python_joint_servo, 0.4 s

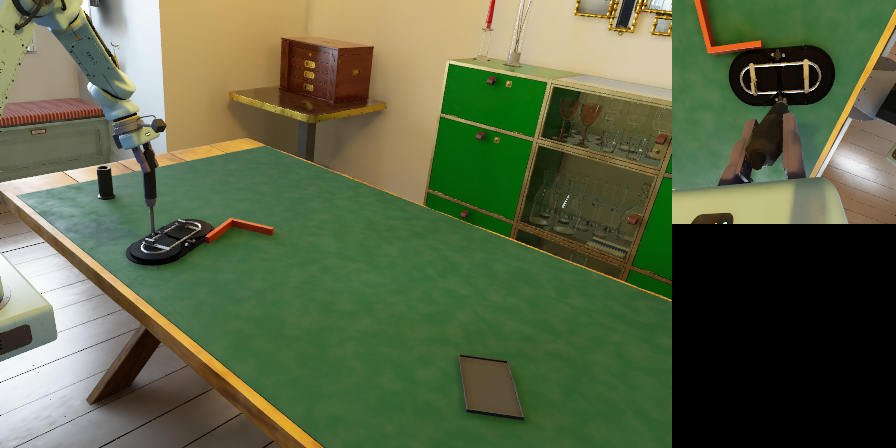R joints -16 26 12 112 -54 56 -80, 507 134 200, 19 -33 -93, -87 -50 0, 28. Torso joints 492. Base. Camera -91 -993 640, 69 59 -42, 68 -73 8
arm.servo_j([-0.280, 0.457, 0.218, 1.959, -0.934, 0.977, -1.395])
arm.gripper.move(0.028)
torso.move(0.492)
base.move(0.000, 0.000, 0.000)

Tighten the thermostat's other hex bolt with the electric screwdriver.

arm.servo_j([-0.280, 0.461, 0.217, 1.961, -0.936, 0.971, -1.388])
arm.gripper.move(0.000)
